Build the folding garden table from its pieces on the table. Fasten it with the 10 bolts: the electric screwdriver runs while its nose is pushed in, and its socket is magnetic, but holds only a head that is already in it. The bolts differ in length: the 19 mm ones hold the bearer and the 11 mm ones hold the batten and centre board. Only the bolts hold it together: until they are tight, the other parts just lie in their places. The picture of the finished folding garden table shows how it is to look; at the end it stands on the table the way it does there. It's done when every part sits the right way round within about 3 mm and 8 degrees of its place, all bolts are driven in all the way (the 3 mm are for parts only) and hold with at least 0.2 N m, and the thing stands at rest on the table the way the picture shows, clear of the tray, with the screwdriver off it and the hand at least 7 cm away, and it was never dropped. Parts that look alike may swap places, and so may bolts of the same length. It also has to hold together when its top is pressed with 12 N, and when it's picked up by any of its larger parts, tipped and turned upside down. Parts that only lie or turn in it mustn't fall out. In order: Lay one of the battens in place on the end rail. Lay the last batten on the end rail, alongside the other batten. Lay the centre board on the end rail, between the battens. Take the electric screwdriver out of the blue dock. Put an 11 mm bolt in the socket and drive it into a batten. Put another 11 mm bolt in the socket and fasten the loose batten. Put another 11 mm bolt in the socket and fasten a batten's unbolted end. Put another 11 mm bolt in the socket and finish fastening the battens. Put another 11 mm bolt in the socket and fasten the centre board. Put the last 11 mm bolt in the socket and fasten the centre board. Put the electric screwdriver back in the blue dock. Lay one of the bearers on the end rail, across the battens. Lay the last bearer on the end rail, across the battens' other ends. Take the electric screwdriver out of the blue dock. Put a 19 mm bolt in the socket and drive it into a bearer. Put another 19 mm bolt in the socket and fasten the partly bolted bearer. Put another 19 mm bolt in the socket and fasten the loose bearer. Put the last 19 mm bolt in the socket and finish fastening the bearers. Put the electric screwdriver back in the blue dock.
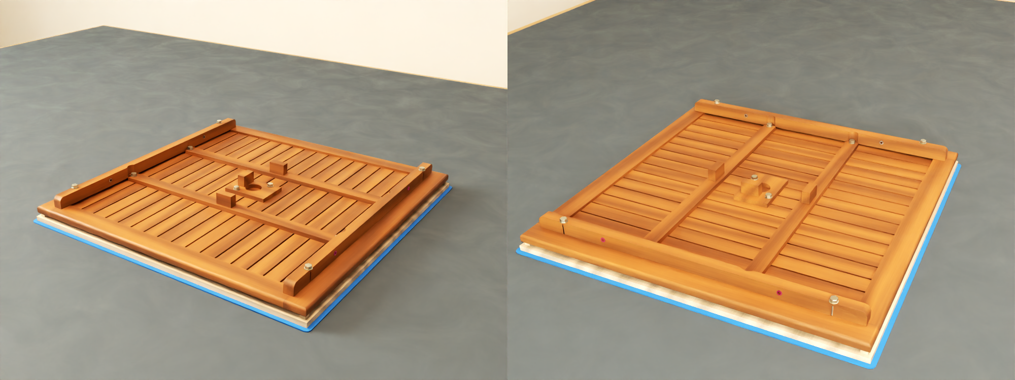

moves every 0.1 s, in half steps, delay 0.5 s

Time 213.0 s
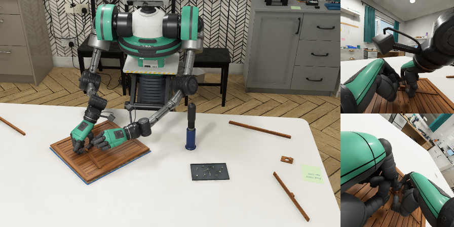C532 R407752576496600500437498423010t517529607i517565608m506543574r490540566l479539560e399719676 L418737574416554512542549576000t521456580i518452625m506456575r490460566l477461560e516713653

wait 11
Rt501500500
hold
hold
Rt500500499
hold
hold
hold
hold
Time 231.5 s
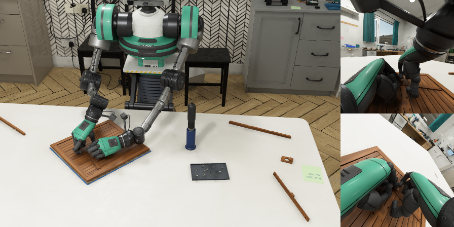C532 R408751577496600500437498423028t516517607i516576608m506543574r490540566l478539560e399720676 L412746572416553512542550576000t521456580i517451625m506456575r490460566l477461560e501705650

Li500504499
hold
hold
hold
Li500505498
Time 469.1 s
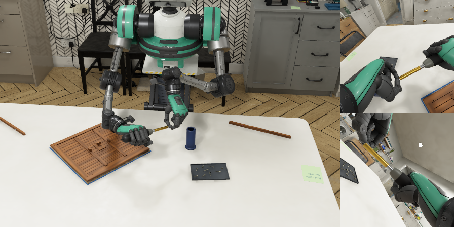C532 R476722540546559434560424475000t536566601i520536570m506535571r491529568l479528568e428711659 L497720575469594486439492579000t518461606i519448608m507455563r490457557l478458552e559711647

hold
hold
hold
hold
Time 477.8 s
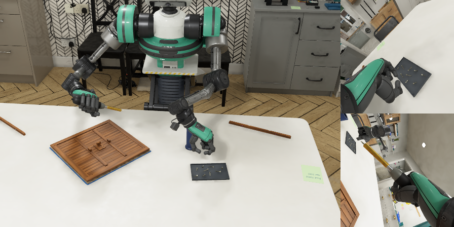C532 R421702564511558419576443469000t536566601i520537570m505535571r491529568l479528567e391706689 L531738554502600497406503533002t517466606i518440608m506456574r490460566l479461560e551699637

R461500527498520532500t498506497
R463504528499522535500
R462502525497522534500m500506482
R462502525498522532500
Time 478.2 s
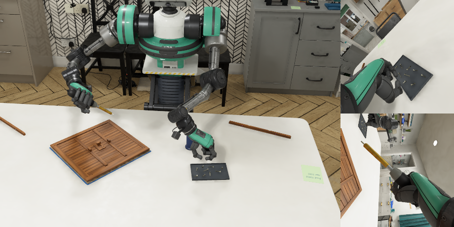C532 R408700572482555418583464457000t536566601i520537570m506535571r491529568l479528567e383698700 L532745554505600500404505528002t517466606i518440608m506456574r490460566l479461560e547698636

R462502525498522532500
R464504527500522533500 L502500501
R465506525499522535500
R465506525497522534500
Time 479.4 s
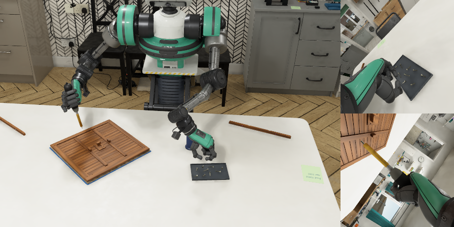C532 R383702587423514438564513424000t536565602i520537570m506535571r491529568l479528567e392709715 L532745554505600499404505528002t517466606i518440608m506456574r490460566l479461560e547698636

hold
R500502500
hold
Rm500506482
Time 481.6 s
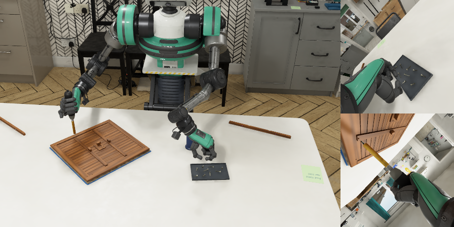C532 R379709590417504444555520419000t536565602i520537570m505535571r491529568l479528567e401717718 L532745554505600499404505528002t517466606i518440608m506456574r490460566l479461560e547697636

hold
Rt497506496
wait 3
Rm499506482
hold
hold
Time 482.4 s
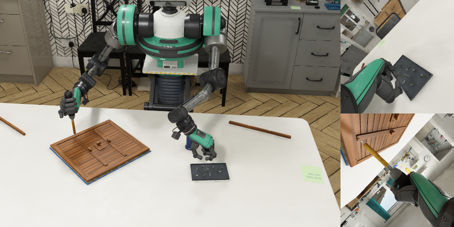C532 R379709590417504444555520419000t536565602i520537570m506535571r491529568l479528567e401717718 L532745554505600499404505528002t517466606i518440608m506456574r490460566l479461560e547697636

hold
Rt498505496
hold
Rt498505497
Rl499513481
hold
Rm500507482
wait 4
Rr498511483
hold
Rl498513481
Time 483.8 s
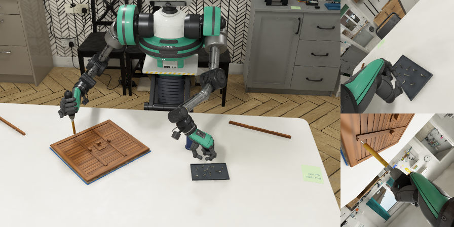C532 R379709590417504444555520419000t536565601i520537570m505535571r491529568l479528567e401717718 L532745554505600499404505528002t517466606i518440608m506456574r490460566l479461560e547697636

hold
hold
Ri499506485
hold
hold
Rt499505498
hold
Rm501506482
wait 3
Rt498506496i500506484m500507482
hold
hold
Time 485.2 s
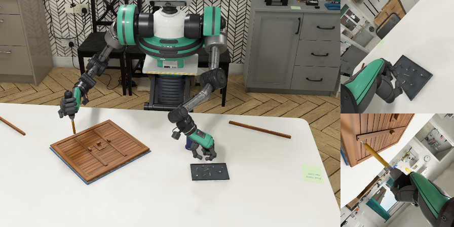C532 R379709590417504444555520419000t536565603i520537570m505535571r491529568l479528567e401717718 L532745554505600499404505528002t517466606i518440608m506456574r490460566l479461560e547697636

Rr499511482
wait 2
Rl498513480
hold
Rt498506496 L500502500
R500500500 L499506502
L499514502
R501502498m499507482 L501522503
R502502497 L501528503
R501504498 L499528502497502501500
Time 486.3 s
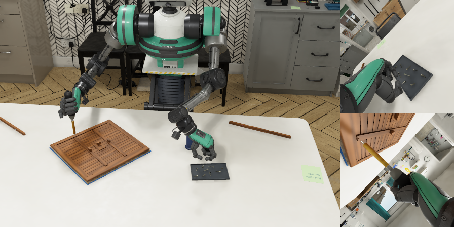C532 R379709590417504444555520419000t536565602i520537570m506535571r491529568l479528567e401717718 L532745554505600499404505528002t517466606i518440608m506456574r490460566l479461560e547697636

R500504500 L499524502
R500506500 L500520500
L500514500500500500500
L500512500
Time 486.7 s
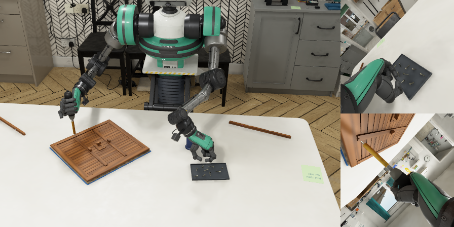C532 R379710590417504444555520419000t536565602i520537570m506535571r491529568l479528567e402717718 L532748554505600499404505528002t517466606i518440608m506456574r490460566l479461560e546698637

Ri500507485r499511483 L500508500
R502500501m500507482 L500506500
L502506501
R500502500
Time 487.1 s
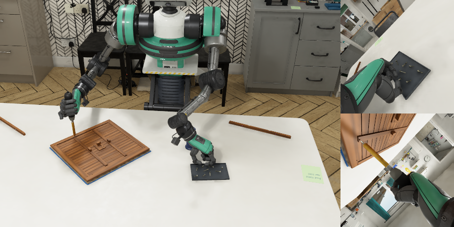C532 R379711589417504444555520419000t536565602i520537570m505535571r491529568l479528567e402717717 L532753554505600498404505528002t517466606i518440608m506456574r490460566l479461560e546699638

R500502500 Lt501501501
R500502500
hold
R500502500
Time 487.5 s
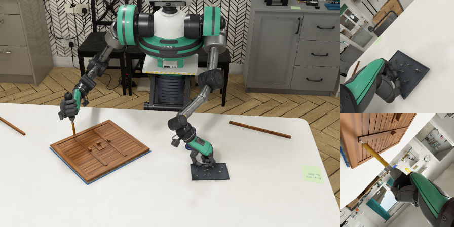C532 R379711589417504444555520419000t536565602i520537570m505535571r491529568l479528567e402717717 L532755554505600498404505529002t517465606i518440608m506456574r490460566l479461560e545699638

Lt501501501
L502506501
hold
hold
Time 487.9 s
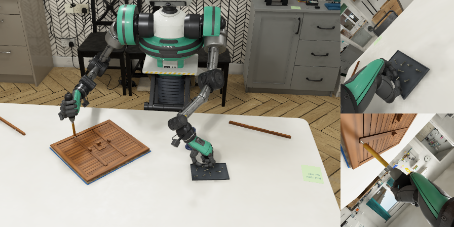C532 R379712589417504444555520419000t536565602i520537570m505535571r491529568l479528567e403717718 L532755554505600498404505529002t517465606i518440608m506456574r490460566l479461560e545699638

Rm501507482r498511483 Lt501501502
Rt497505496
hold
hold
R503502499500500500500
Ri501506485m500507482
Rt498505498
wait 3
Lt501502501
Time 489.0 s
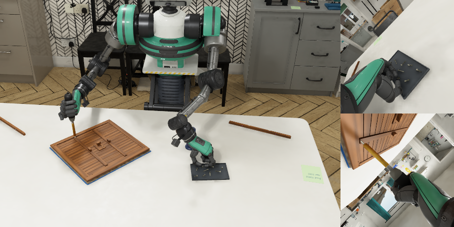C532 R379712590417504444555520419000t535566601i520537570m506535571r491529568l479528567e403717717 L532755554505600498404505529002t518465607i518440608m506456574r490460566l479461560e545699638

hold
R501500498
R501496498
R501494498i500507485r499511482
Rt498506496
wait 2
R499500497
Rm499507482
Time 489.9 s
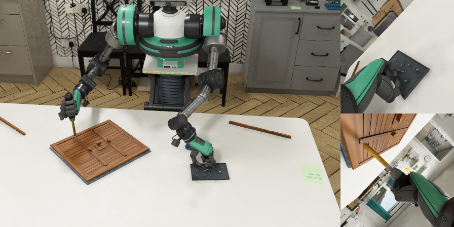C532 R379712589417504444555520419000t535565602i520537570m506535571r491529568l479528567e403717717 L532755554505600498404505529002t518466606i518440608m506456574r490460566l479461560e545699638

hold
R500500500
Rt499506497
R500502500
hold
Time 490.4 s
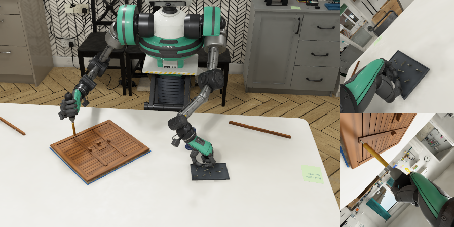C532 R379711589417504444555520419000t536565602i520537570m506535571r491529568l479528567e403717717 L532755554505600498404505529002t518466606i518440608m506456574r490460566l479461560e545699638

hold
R501500498
Rt498506496m500507482r499511483
hold
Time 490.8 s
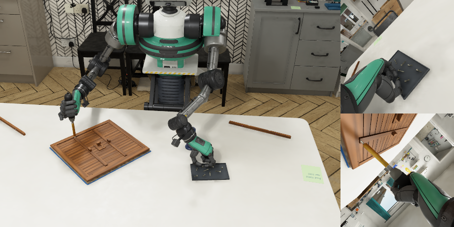C532 R379712589417504444555520419000t536565602i520537570m505535571r491529568l479528567e403718717 L532755554505600498404505529002t518466606i518440608m506456574r490460566l479461560e545699638

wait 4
Ri499507485l499513479
hold
hold
hold
R501502498l498513480
R501506498i500507485r498511483
R500510500t497506497
R500510500 Lt500502501
R500510500
R500510500t498506496
R500512500m501507482
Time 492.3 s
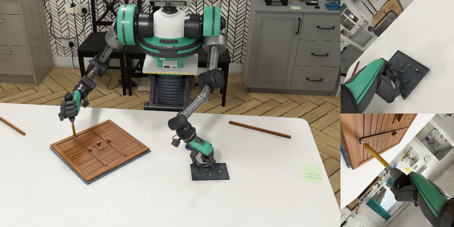C532 R379712589417504444555520419000t536565602i520537570m505535571r491529568l479528567e403718717 L532755554505600498404505529002t518466606i518440608m506456574r490460566l479461560e545699638

R501512498
hold
hold
hold
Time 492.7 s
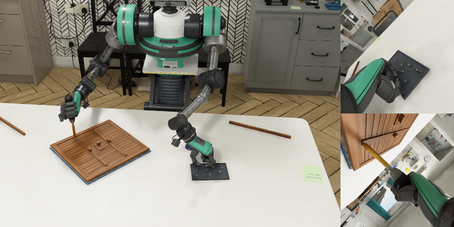C532 R379714589417504444555520419000t536565602i520537570m505535571r491529568l479528567e404718718 L532755554505600498404505529002t518466606i518440608m506456574r490460566l479461560e545699638

R500510500 Lt500501501
hold
hold
Rm500507483r499511483
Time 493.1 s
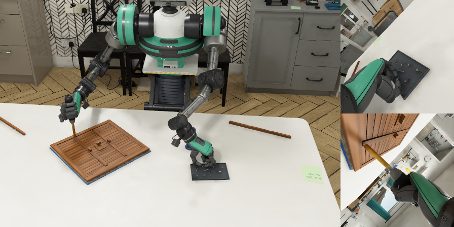C532 R379714589417504444556520419000t536565602i520537570m506535571r491529568l479528567e404718717 L532755554505600498404505528002t518466606i518440608m506456574r490460566l479461560e545699638

Lt500501500
R502510501
hold
hold
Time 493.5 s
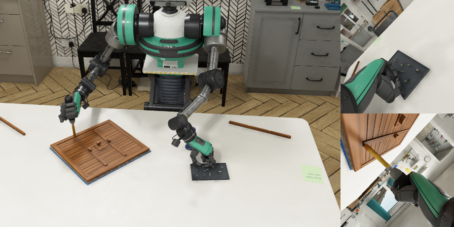C532 R379714589417504444556520419000t536565602i520537570m506535571r491529568l479528567e403718717 L532755554505600498404505528002t518466606i518440608m506456574r490460566l479461560e545699638

hold
hold
hold
R500510500
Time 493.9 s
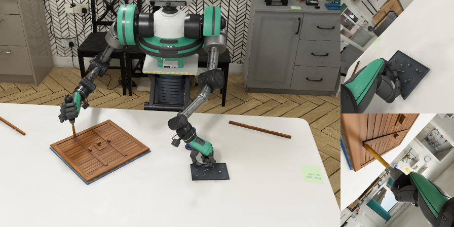C532 R379715589417504444556520419000t536565602i520537570m506535571r491529568l479528567e404718718 L532755554505600498404505528002t518466606i518440608m506456574r490460566l479461560e545699638

Ri501507485
Lt500501500
R502510501 Lt500501500
Lt501500500
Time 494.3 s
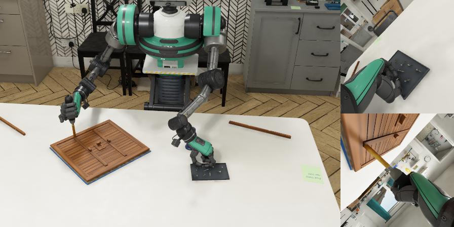C532 R379715589417504444556520419000t536565602i520537570m506535571r491529568l479528567e404718718 L532755554505600498404505528002t518466606i518440608m506456574r490460566l479461560e545699638

R503510499 Lt500500501
Rm500507482l499513481
Lt500500501
R500510500
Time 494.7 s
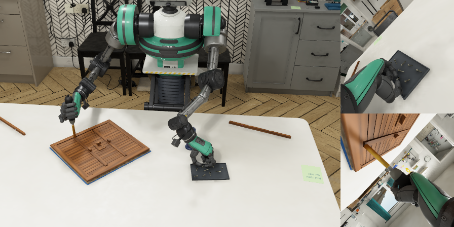C532 R379715589417504444556520419000t536565602i520537570m506535571r491529568l479528567e404718718 L532755554505600498404505528002t518466605i518440608m506456574r490460566l479461560e545699638

R500512500
Ri500507485
Rl498513481
hold
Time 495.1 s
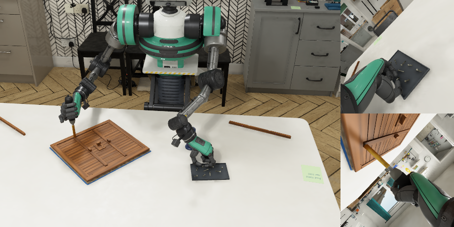C532 R379715589417504444556520419000t536565602i520537570m506535571r491529568l479528567e404718718 L532755554505600498404505529002t518466606i518440608m506456574r490460566l479461560e545699638

Lt500501500
hold
hold
hold
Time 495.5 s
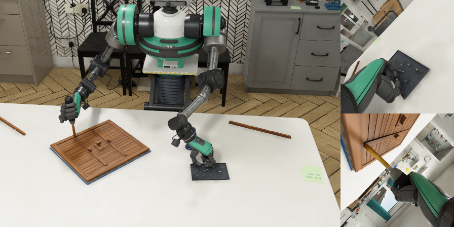C532 R379715589417504444556520419000t536565602i520537570m506535571r491529568l479528567e404718718 L532755554505600498404505529002t518465606i518440608m506456574r490460566l479461560e545699638

hold
hold
hold
Rr499510482 Lt499500500
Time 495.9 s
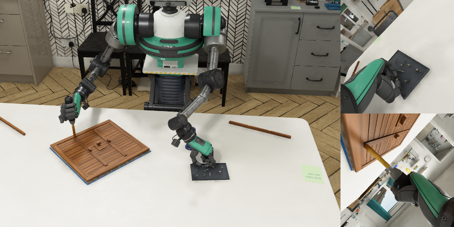C532 R379715589417504444556520419000t536565602i520537570m506535571r491529568l479528567e404718718 L532755554505600498404505528002t518465606i518440608m506456574r490460566l479461560e545699638

Rm499507483 Lt499500500
Lt499500500
Rl498512480 Lt500500501
hold
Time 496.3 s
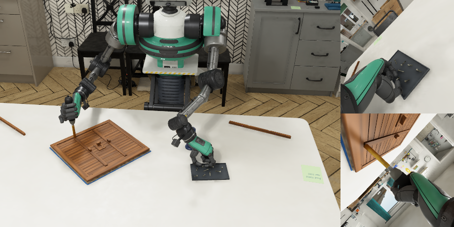C532 R379715589417504444556520419000t536565602i520537570m506535571r491530568l479528567e404718718 L532755554505600498404505528002t518466605i518440608m506456574r490460566l479461560e545699638

hold
Rm500507483
Rl499513480
hold
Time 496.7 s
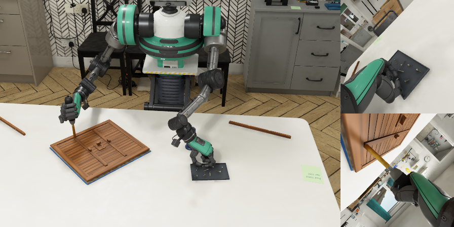C532 R379715589417504444556520419000t536565602i520537570m505535571r491530568l479528567e404718718 L532755554505600498404505528002t517465605i518440608m506456574r490460566l479461560e545699638

Rt499505496
hold
hold
hold
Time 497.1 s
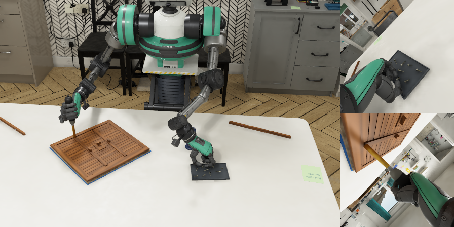C532 R379715589417504444556520419000t536565602i520537570m505535571r491530568l478528567e404718718 L532755554505600498404505528002t517465606i518440608m506456574r490460566l479461560e545699638

Rt498505497m500507483
Lt500498500i500503500
R502506501 Lt500496501i500505501
R502502501r499510482 L502506501
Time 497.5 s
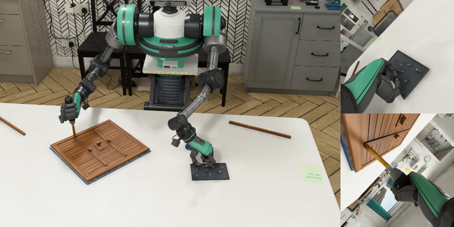C532 R379715589417504444556520419000t536565601i520537570m505535571r491530568l479528567e404718718 L532755554505600498404505528002t517465606i518440608m506456574r490460566l479461560e545699638

R500496500 Li501505500
R500490500t498505498 Lt500498500i501505500
R501482498 Lt500498500
R501474498 Lt500497500i500502500
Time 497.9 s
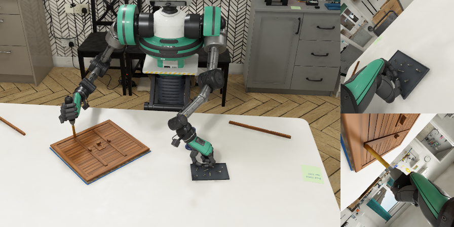C532 R379715589417504444556520419000t536566601i520537570m505535571r491530568l479528567e404718718 L532755554505600498404505528001t517465606i518441608m506456574r490460566l479461560e545699638

R502474501t498505497 Lt501500500
R502484501 Lt500498498i500503498m500500499r500500499l500500499
L503508502t501496497i501504497m500500497r500500497l501500497
R501496498
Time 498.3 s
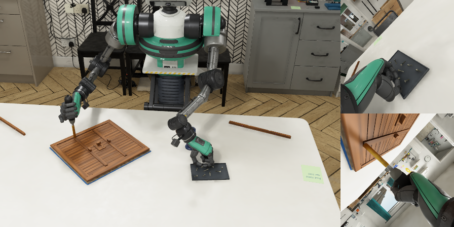C532 R378715589417505444556520419000t536566601i520537570m505535571r491529568l479528567e404718718 L532755554505600498404505529000t517462606i519447608m506457574r490460566l479461560e545699638

Li501504498m500500497r500500497l501500497
Lt500496498m500500497r500500497l500500497
Lm500500497r500500497
Rl498512479 Lm500500497r500500497l500500498
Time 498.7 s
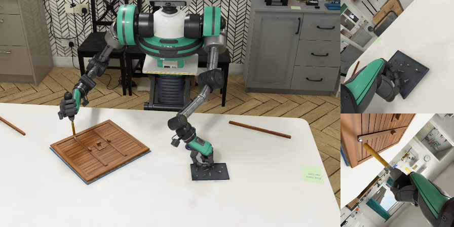C532 R379710589417504444555520419000t536565602i520537570m505535571r491529568l479528567e402717717 L532755554505600498404505529000t517462606i519448608m506457574r490460566l479461559e545699638

Rr499510481 Lm500500497r500499497l500499498
Lm500500497
L503504502m500500497l500499499
L503502502m500499498r500499499l500499499
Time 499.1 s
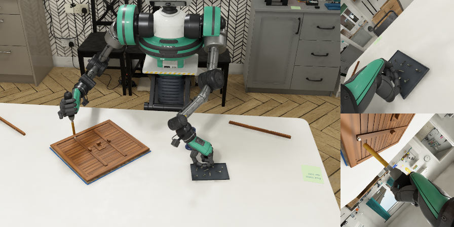C532 R379710589417504444555520419000t536565602i520537570m505535571r491529568l479528567e402717717 L532755554505600498404505529000t518462606i520448607m506456570r490460562l479461556e545699638

L503498502
L503492502r499499499l500499499
L502488501r499499499
L499484502
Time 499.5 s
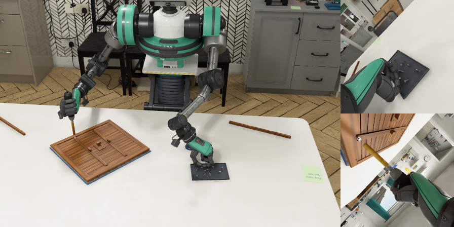C532 R379710589417504444555520419000t536565602i520537570m505535571r491529568l479528567e402717717 L532755554505600498404505528000t518462606i520449607m506456566r490459558l479460553e545699638

L498480499
L500480500
L502484501
Rr499511482l499513480 L502490501e509496497
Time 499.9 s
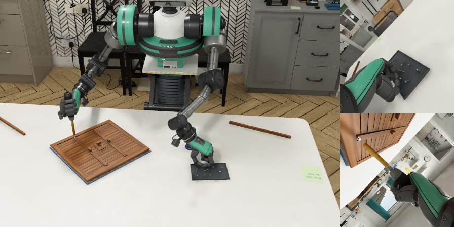C532 R379710589417504444555520419000t536565602i520537570m505535571r491529568l479528567e402717717 L532755554505600499404505528000t517462606i520449608m506455564r490458557l479459552e545699638

hold
L502496501
hold
hold
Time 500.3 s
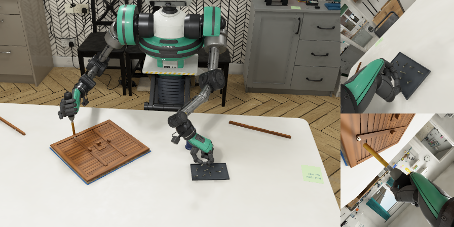C532 R379710589417504444555520419000t536565602i520537570m505535571r491529568l479528567e402717717 L532751554505600498404505528000t517461606i520449608m506455564r490458557l478459551e546699637

hold
L500500500
hold
Rr498510482
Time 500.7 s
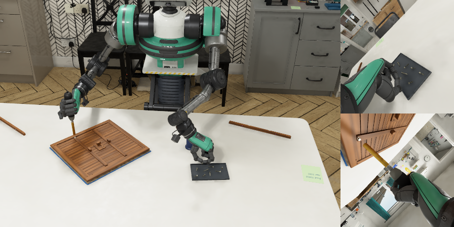C532 R379710589417504444555520419000t536565602i520537570m505535571r491529568l479528567e402717717 L532750554505600498404506528000t517461606i520449608m506455564r490458557l478459551e547698637

Rm500507484
hold
Rt497506496l498513480
hold
Lt501496499
hold
Rt498505497i499507486
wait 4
